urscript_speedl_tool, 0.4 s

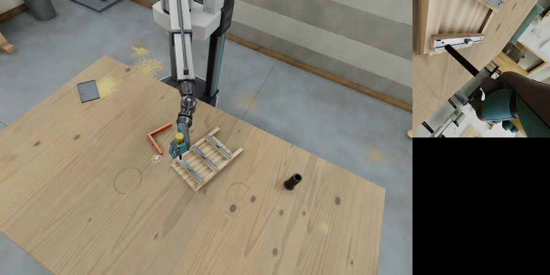R -93 794 418, -73 13 -67, 68 23 -69, 0, tips 36 64 102, 19 32 73, 5 29 74, -9 26 68, -20 28 67. Base. Camera 943, 6 84 54, 100 -7 0

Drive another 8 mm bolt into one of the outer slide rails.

speedl(in_tool([0.004, 0.001, -0.003, 0.00, 0.00, 0.00]), a=5)
rq_move(255)
set_thumb([0.000, 0.000, 0.000])
set_index([0.000, 0.000, 0.000])
set_middle([0.000, 0.000, 0.000])
set_ring([0.000, 0.000, 0.000])
set_little([0.000, 0.000, 0.000])
set_base([0.000, 0.000, 0.000])
